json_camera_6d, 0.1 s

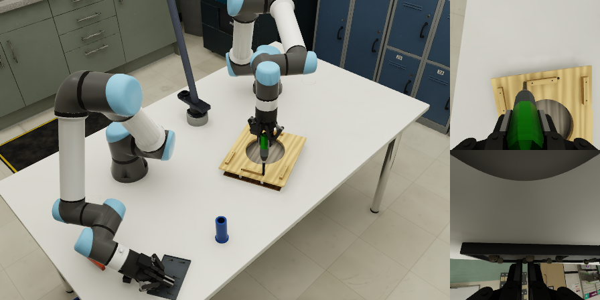R -184 408 1341, 83 50 26, 16 -65 75, 6. L 144 -36 1545, 2 77 64, -85 -32 41, 30. Camera 1202, -3 -76 -65
{"right": {"position": [-0.184, 0.408, 1.341], "rotation": [-0.542, 0.575, 0.613, 0.155, -0.649, 0.745], "gripper": 0.006}, "left": {"position": [0.144, -0.036, 1.545], "rotation": [-0.523, 0.557, -0.645, -0.852, -0.322, 0.413], "gripper": 0.030}}

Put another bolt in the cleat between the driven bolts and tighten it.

{"right": {"position": [-0.184, 0.409, 1.342], "rotation": [-0.545, 0.573, 0.612, 0.156, -0.648, 0.745], "gripper": 0.000}, "left": {"position": [0.143, -0.034, 1.547], "rotation": [-0.523, 0.558, -0.644, -0.852, -0.324, 0.411], "gripper": 0.018}}
